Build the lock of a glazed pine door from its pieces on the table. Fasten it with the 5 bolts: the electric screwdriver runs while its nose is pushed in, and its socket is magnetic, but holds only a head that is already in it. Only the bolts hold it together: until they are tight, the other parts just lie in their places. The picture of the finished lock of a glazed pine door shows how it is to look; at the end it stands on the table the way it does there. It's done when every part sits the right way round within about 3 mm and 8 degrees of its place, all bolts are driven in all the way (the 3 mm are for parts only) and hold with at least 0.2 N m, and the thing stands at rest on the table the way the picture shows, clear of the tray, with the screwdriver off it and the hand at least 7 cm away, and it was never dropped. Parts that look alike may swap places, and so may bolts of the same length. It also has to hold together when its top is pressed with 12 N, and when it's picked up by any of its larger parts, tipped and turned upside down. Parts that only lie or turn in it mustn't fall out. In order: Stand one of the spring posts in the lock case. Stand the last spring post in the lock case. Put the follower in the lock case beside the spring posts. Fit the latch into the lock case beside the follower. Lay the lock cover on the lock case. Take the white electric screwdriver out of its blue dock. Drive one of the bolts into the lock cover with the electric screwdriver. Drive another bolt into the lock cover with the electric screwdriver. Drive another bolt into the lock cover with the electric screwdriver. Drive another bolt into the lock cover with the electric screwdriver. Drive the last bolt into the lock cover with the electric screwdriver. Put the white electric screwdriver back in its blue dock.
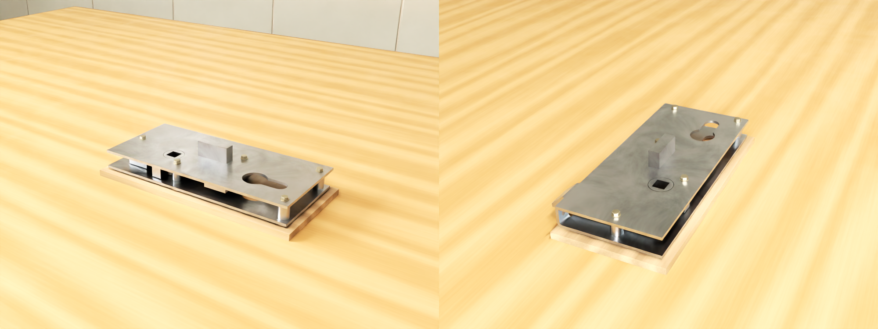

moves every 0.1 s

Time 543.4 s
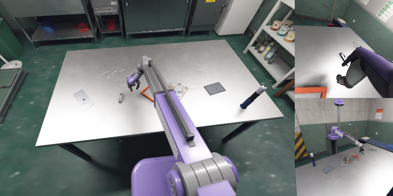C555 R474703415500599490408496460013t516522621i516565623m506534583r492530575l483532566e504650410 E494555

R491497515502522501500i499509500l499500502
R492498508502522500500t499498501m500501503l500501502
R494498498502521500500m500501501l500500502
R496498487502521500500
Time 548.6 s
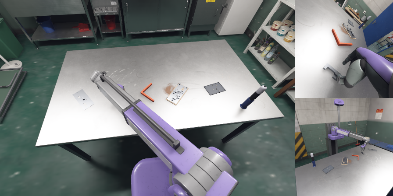C554 R453711407500600501600500496019t515521622i515574623m506537587r491531578l482533570e441656384 E494555

R500501502500506501500
hold
R501499500500501500500
hold
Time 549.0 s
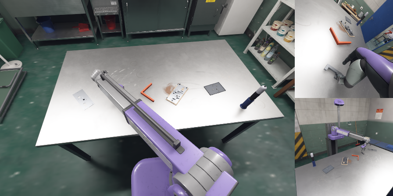C554 R453712407500600501600500490019t515521622i515574623m506537587r491531578l482533570e440656386 E494555

hold
hold
hold
R500499499
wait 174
R501500499
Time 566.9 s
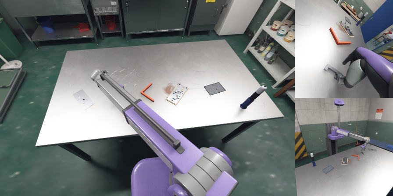C554 R453712408500600501600500490019t515521622i515574623m506537587r491531578l482533570e440656386 E494555

R501502499
R500505498
R499508496
R498512495
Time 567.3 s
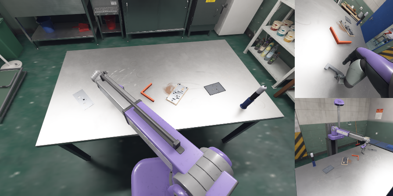C555 R450709406501600501599500490019t515521622i515574623m506537587r491531578l482533570e437653384 E494555

R497515494
R498516496
R499514497500500501500
R500511499
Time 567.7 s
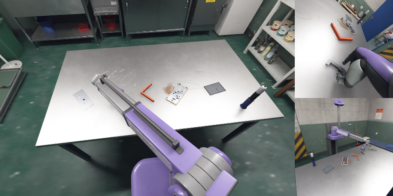C554 R452720405500600501600500490019t515521622i515574623m506537587r491531578l482533570e439663384 E494555

R500508499
R501505500
R501503499
R501502500
